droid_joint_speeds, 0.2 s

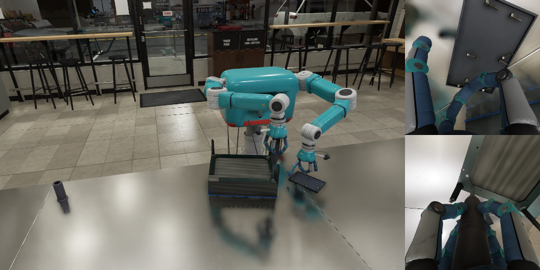R joints 95 32 -72 64 95 -94 -90, 560 -103 218, 1 2 -100, -79 61 0, 25, tips 0 -19 122, 19 0 122, 0 20 122, -19 0 122. L joints 85 32 -90 83 -90 69 77, 495 86 39, 3 -4 -100, 99 16 2, 0, tips 0 5 110, 75 0 122, 0 -6 110, -76 0 121. Torso joints 391. Base. Camera 1484 -544 793, -89 12 -45, 15 99 -3

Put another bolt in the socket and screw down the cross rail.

[0.00, 0.00, 0.00, 0.00, 0.00, 0.00, 0.00, 0.92, 0.000, 0.000, 0.000, 0.000, 0.000, 0.005, 0.000, 0.000, 0.000, -0.005, 0.000, 0.005, -0.05, 0.18, 0.08, 0.21, -0.04, -0.18, -0.63, 1.00, 0.000, 0.000, 0.000, 0.000, 0.000, 0.000, 0.000, 0.000, 0.000, 0.000, 0.000, 0.000, 0.000, 0.000, 0.000, 0.00]
